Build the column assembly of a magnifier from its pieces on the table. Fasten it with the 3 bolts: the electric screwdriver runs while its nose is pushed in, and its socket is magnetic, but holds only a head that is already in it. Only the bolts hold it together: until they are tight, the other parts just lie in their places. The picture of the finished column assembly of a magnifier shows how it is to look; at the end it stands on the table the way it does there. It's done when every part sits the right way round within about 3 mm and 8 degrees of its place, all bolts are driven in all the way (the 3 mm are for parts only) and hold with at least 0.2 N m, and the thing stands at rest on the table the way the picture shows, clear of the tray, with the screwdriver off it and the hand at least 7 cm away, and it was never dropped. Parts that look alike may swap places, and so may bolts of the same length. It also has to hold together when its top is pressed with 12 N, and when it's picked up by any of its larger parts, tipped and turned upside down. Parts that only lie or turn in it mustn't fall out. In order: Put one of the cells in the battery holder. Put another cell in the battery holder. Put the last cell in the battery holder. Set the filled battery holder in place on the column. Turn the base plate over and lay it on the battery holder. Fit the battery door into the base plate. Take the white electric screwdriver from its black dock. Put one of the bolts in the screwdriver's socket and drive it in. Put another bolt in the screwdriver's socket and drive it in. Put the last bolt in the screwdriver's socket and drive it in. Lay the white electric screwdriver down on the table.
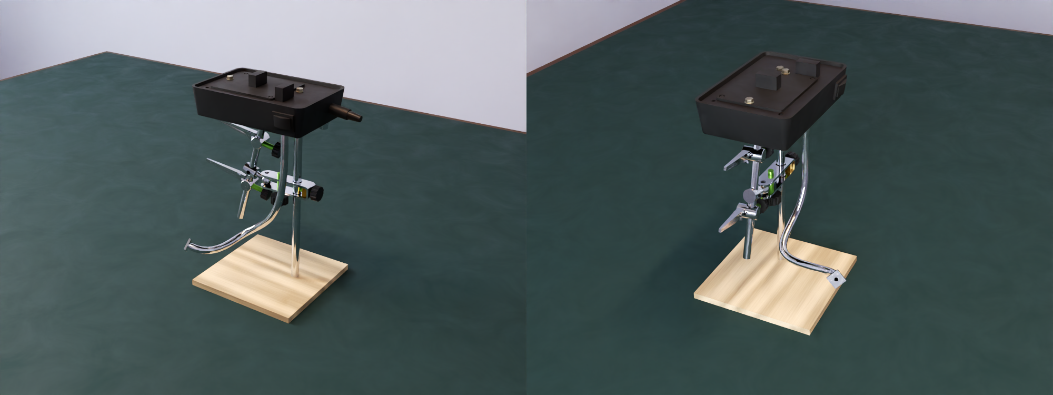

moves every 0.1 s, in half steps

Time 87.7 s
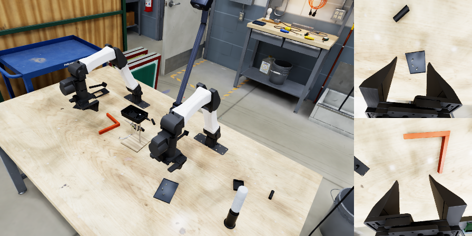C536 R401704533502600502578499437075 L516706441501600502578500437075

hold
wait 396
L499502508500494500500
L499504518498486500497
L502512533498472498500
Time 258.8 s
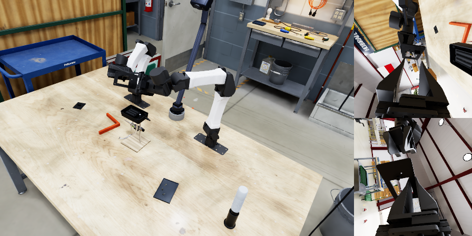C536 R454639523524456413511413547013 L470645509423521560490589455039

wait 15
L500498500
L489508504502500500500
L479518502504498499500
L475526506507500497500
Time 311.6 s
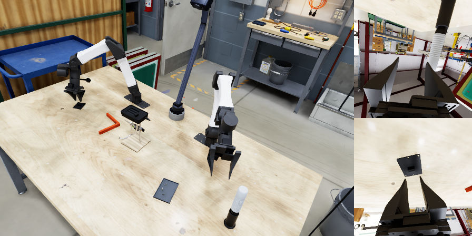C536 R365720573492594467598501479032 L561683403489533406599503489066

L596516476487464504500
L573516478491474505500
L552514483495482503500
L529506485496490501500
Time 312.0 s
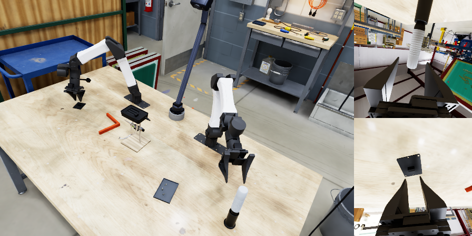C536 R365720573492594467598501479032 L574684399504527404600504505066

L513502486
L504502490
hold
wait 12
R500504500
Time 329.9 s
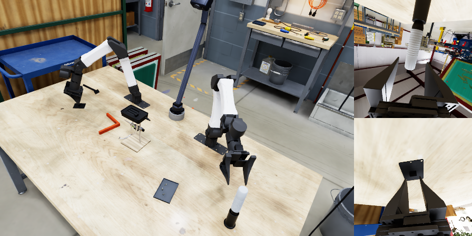C536 R364722575466594495514500401032 L575685398504527404600504505066

R504474503496452497500
R504480501494442499494
R504484501494436501500
R500486502491434505500
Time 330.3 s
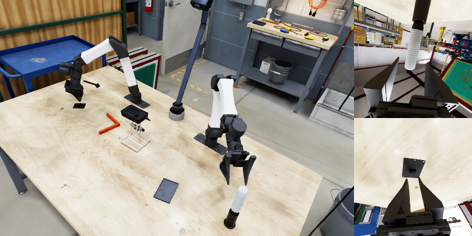C536 R366719575473594481549497413026 L575685398504527404600504505066

R494486499490434508500
R494486497488436510500
R495488495488436512503
R496492497486436512500
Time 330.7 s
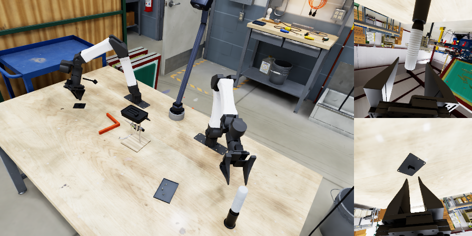C536 R365718575480591464582495443029 L575685398504527404600504505066

R496492497486434510495
R498496500488438508500
R500502500488440508500
R504506501489448506500
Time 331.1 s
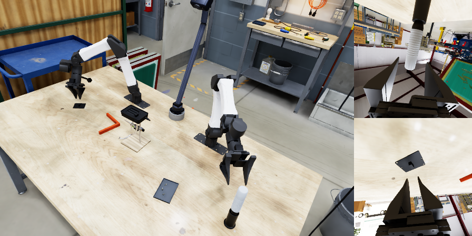C536 R365717575493586450599498484024 L575685398504527404600504505066

R502508498491460505500
R500510498493472503500
R500512500496484501500
R500512500
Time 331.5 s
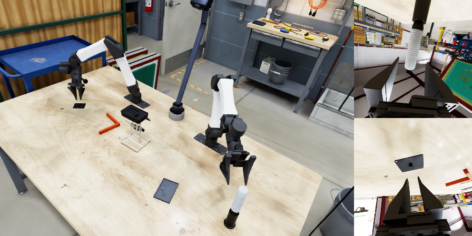C536 R365719575502584446600500505024 L575685398504527404600504505066

R502508500
R502506500
hold
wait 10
R502504500498500500503
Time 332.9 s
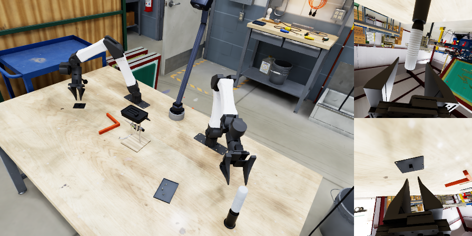C536 R365720575502584446600501506024 L575685398504527404600504505066

R502506498
R501510496500498500497
R498516498500498500500
R500522498500498500492
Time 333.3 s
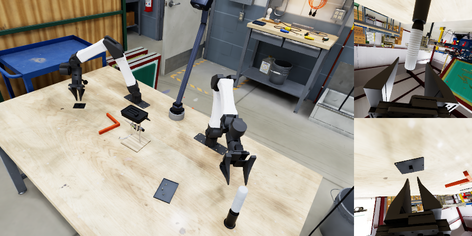C536 R365721574503584446600501506021 L575685398504527404600504505066

R502528498
R502530498
R500528498
R500522500
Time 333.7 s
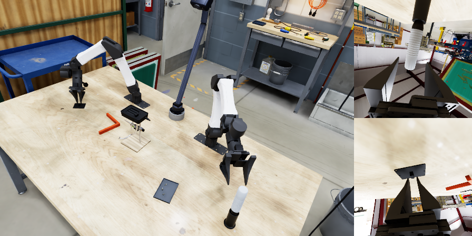C536 R366726574503584446600501507019 L575685398504527404600504505066

R500516500
R503512496500500500503
R502510498
R502508500498500500495
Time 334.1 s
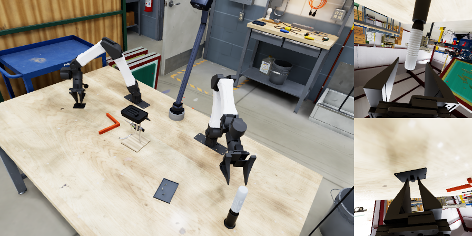C536 R366728575502584446600501506022 L575685398504527404600504505066

hold
R501504496500498500484
hold
hold
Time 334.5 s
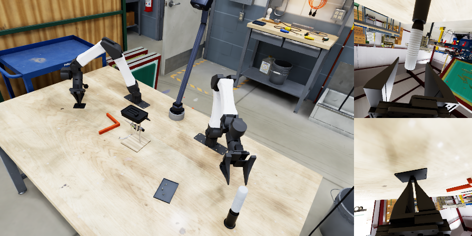C536 R366728574503584445600501507007 L575685398504527404600504505066

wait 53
R500502500
R500494500
R498482498502500500500
R502468488504500499500
R508454477506500499500
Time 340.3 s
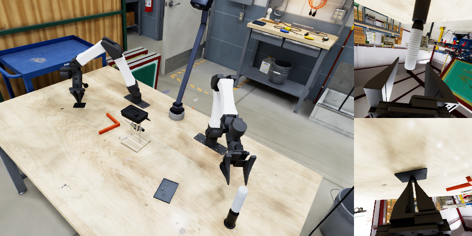C536 R366725573504584446600499506007 L575685398504527404600504505066

R521444461509500497500
R534438447513500494500
R547438431518500491500
R558440425522502492500
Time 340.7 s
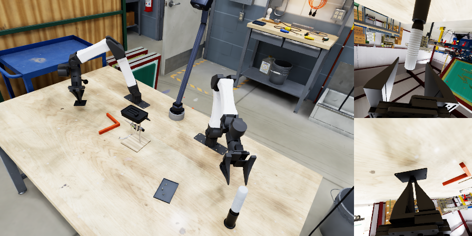C536 R372715563508588453600495506007 L575685398504527404600504505066

R568442427521504494500
R573440434521504498500
R576438438520504501500
R579438443518504503500
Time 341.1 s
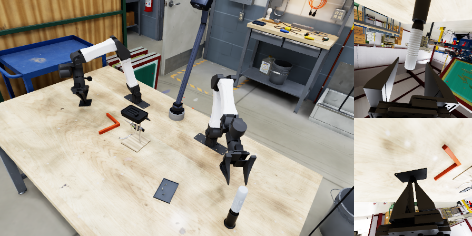C536 R386704549510594466600491503007 L575685398504527404600504505066

R577438443513506506500
R572438439508508510500
R567438433502510514500
R562436426495512517500
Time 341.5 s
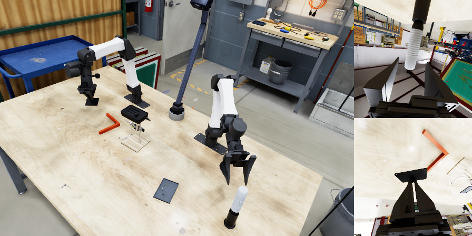C536 R400693536503596472600496498007 L575685398504527404600504505066

R563434422489512518500
R563434422485512516500
R570434425481512515500
R575434430479512513500
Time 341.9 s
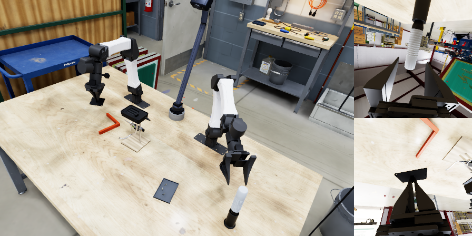C536 R413681521490593464599506489007 L575685398504527404600504505066

R578436437476512508500
R581436441475512506500
R584442448475512502500
R588448452478514500500
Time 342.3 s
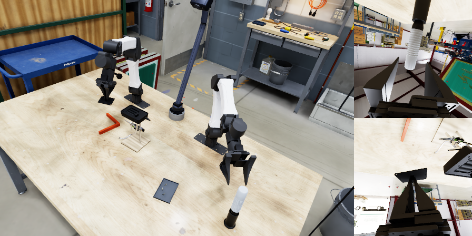C536 R429671509484586452598507480007 L575685398504527404600504505066

R594460460480520497500
R599476467487528494500
R598498473493534493500
R592514474497538493500
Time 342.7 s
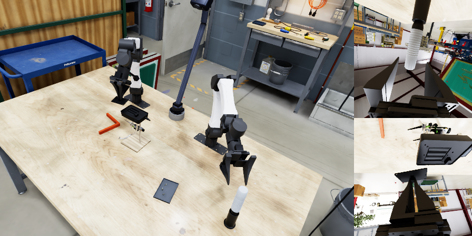C536 R448665503478582447593501463007 L575685398504527404600504505066

R579522479499536496500
R562522484498530498500
R540516491498518498500
R521510496498510498500
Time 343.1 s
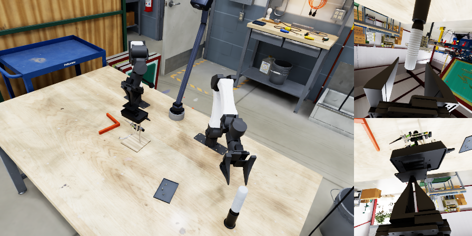C536 R461670499470582451584498445007 L575685398504527404600504505066

R509504497498504500500
hold
hold
hold
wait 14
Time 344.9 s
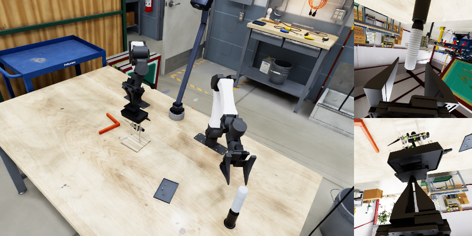C536 R462670499470582451583497444007 L575685398504527404600504505066

R502504500
hold
R500510500
R500512500
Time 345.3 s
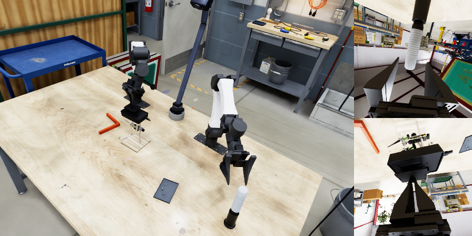C536 R462672499470582452583498444007 L575685398504527404600504505066

R504516501
R504514499500502500500
R502510498
R500506498
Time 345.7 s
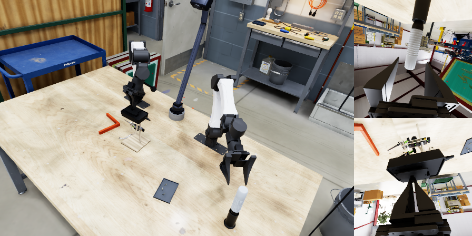C536 R463675499470583452583498444007 L575685398504527404600504505066

R500506498
hold
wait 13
R500500498
R500500500
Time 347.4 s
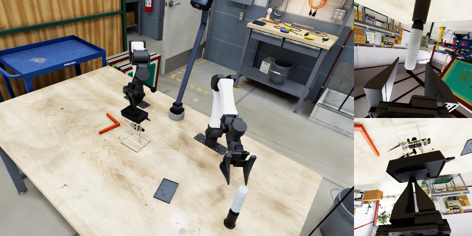C536 R463676499470583453583498444007 L575685398504527404600504505066

R498502500
R498502500496502501500
R502502498
R498504500
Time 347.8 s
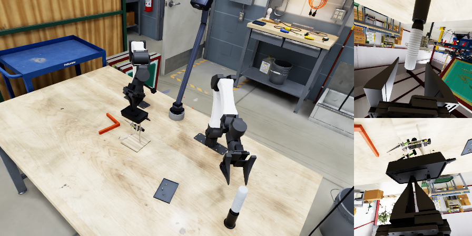C536 R463677499469582452582498443007 L575685398504527404600504505066

R500506500
R502508502
hold
hold
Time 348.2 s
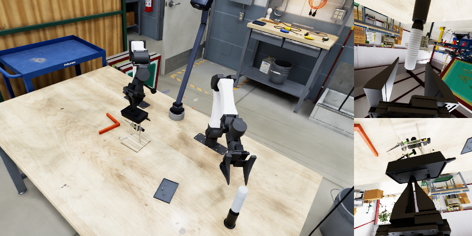C536 R462677499469582451582497443007 L575685398504527404600504505066

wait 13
R498508502504500501500
R496506501
hold
R498504500
R498502502
R496502501
R500504500
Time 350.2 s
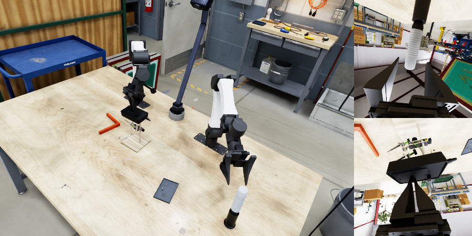C536 R462677499469582452582498443007 L575685398504527404600504505066

R504506499
hold
R500506500
hold
R502506502
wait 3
R502504502500500500500
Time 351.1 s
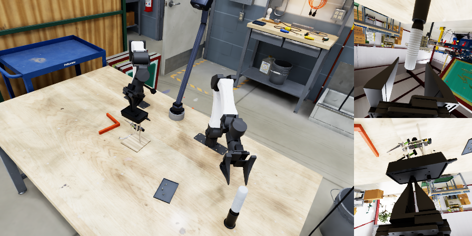C536 R462677499469582452582498443007 L575685398504527404600504505066

hold
hold
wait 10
R502504502500500500514
R502502502500500500509
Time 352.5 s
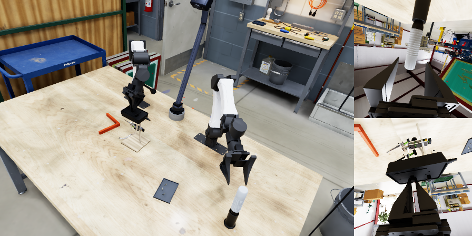C536 R462677499469582451582497443020 L575685398504527404600504505066

hold
R502500500
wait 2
R502500500498500500500
hold
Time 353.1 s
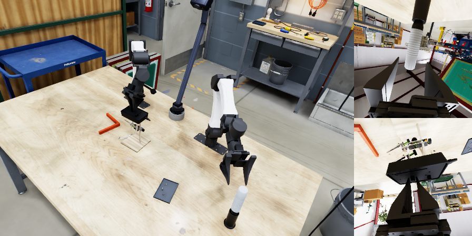C536 R462677499469581451582497443015 L575685398504527404600504505066

hold
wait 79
L502498498500498500503
L501498496
L497498491502500500493
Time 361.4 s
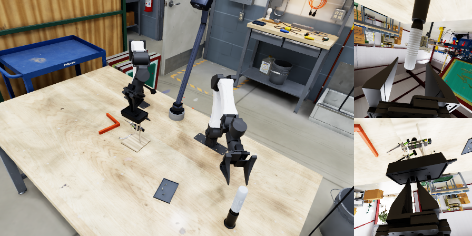C536 R463677499469581451582497443015 L575685398504527404600504506069

L495492481504500501500
L497482471504500501494
L498474463
L497472457502498500500
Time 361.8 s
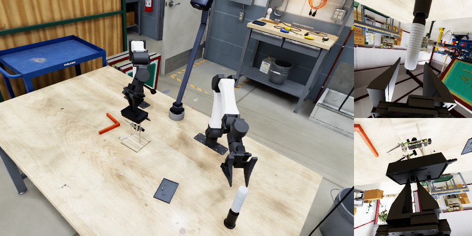C536 R463677499469581451582497443016 L575682393504529404600504506058

L497476457
L499484461502500500496
L503492470
L503496474498500500500
